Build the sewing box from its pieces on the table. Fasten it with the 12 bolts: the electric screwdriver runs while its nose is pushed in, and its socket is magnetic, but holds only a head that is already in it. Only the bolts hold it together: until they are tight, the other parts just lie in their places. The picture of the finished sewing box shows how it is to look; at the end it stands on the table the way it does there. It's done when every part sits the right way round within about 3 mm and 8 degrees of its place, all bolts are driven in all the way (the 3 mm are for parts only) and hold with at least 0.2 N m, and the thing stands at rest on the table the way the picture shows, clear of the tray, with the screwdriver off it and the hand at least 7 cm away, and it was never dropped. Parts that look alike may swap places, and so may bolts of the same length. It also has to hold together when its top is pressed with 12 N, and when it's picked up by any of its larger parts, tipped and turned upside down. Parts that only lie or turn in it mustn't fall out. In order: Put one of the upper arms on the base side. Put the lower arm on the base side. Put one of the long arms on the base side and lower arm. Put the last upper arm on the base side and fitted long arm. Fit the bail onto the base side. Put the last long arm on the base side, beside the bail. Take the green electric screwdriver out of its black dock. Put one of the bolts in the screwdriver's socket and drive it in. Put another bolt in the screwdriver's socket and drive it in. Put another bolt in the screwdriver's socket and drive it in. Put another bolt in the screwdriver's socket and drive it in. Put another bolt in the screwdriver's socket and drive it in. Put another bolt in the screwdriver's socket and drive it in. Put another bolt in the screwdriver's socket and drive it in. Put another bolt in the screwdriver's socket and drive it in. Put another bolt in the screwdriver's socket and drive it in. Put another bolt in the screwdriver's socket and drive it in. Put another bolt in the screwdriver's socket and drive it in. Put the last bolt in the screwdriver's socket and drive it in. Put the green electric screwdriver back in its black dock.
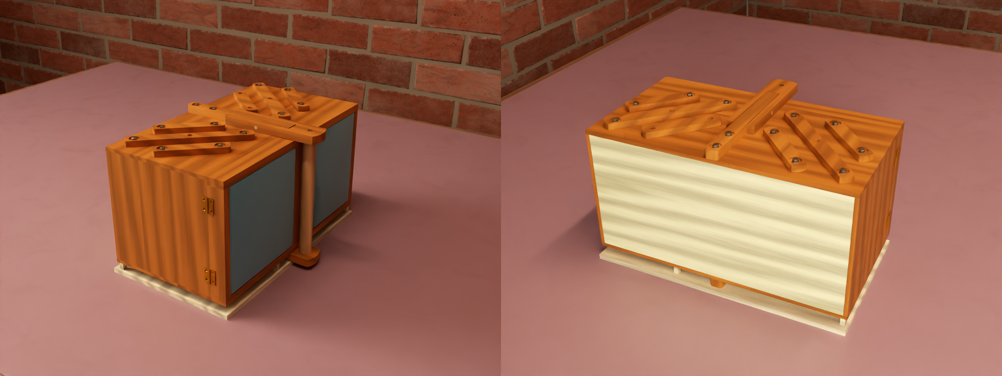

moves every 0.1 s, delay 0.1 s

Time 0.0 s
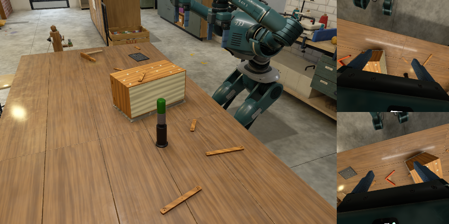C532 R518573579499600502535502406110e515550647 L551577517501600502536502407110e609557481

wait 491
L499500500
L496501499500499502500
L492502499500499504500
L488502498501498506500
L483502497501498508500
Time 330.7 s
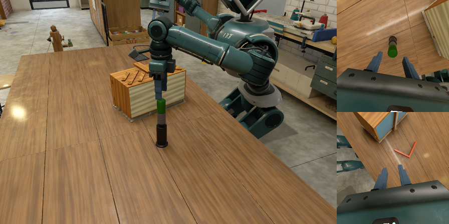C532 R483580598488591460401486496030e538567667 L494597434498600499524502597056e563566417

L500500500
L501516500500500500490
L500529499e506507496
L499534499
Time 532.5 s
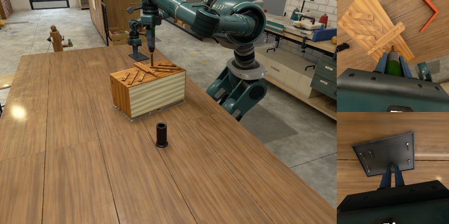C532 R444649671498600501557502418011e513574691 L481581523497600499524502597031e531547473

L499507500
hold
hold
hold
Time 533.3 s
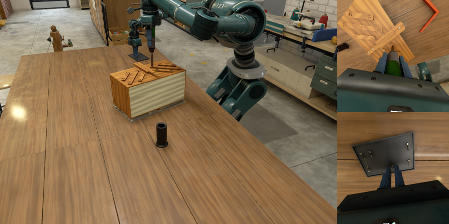C532 R444649671498600501557502418011e513573690 L481581523498600498524502597031e531549473

hold
hold
L499507500
hold
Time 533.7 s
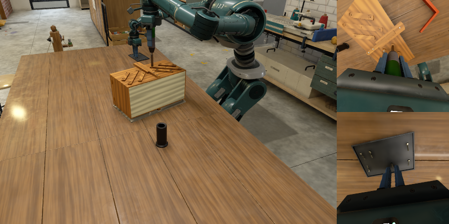C532 R444649671498600501557502418011e513573690 L481581523497600498524502597031e531549473

hold
hold
hold
L499507500
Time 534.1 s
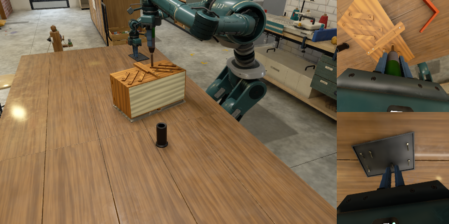C532 R444649671498600501557502418011e513573690 L481582523497600498524502597031e531549473

hold
hold
hold
L500507500
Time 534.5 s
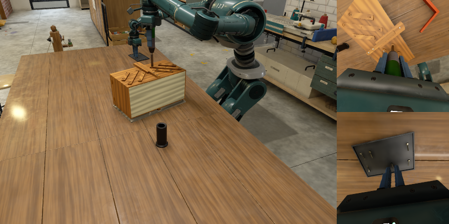C532 R444649671498600501557502418011e513573690 L481582523498600498524502597031e531549473

hold
hold
L499507500
hold
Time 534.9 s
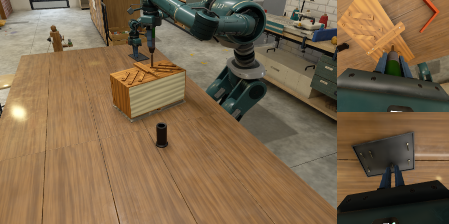C532 R444649671498600501557502418011e513573690 L481582523497600498524502597031e531549473

hold
hold
hold
hold
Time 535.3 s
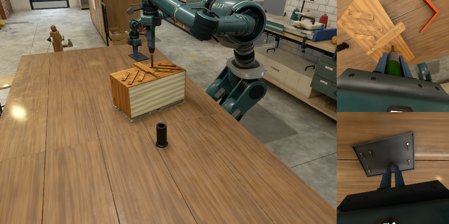C532 R444649671498600501557502418011e513573690 L481582523497600499524502597031e531549473

hold
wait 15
R500502500500499500500
R500504500500498500500
R500505500500498500500
